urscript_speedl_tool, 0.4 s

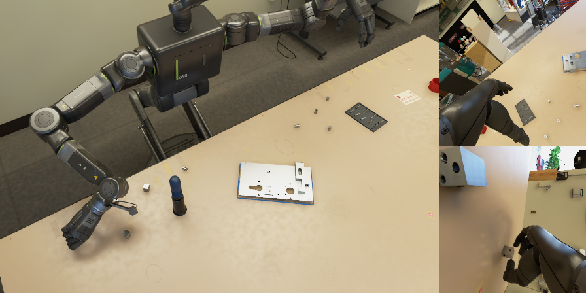R -472 1038 501, -73 67 11, -16 0 -99, 17, tips 17 24 106, 17 70 108, 6 43 74, -10 40 66, -22 39 60. L 455 689 1077, 0 100 0, -54 0 84, 96, tips 15 12 123, 21 -106 124, 4 -106 125, -13 -107 122, -28 -104 102. Base. Camera 1057, 0 77 64, 100 0 0

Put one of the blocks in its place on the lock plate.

speedl(in_tool([0.020, 0.002, 0.018, 0.00, 0.00, 0.00]), a=5) # right
rq_move(210) # right
set_thumb([0.000, 0.000, 0.000]) # right
set_index([0.000, 0.000, 0.000]) # right
set_middle([0.000, 0.000, 0.000]) # right
set_ring([0.000, 0.000, 0.000]) # right
set_little([0.000, 0.000, 0.000]) # right
speedl(in_tool([0.000, 0.000, 0.000, 0.00, 0.00, 0.00]), a=5) # left
rq_move(0) # left
set_thumb([0.000, 0.000, 0.000]) # left
set_index([0.000, 0.000, 0.000]) # left
set_middle([0.000, 0.000, 0.000]) # left
set_ring([0.000, 0.000, 0.000]) # left
set_little([0.000, 0.000, 0.000]) # left
set_base([0.000, 0.000, 0.000])
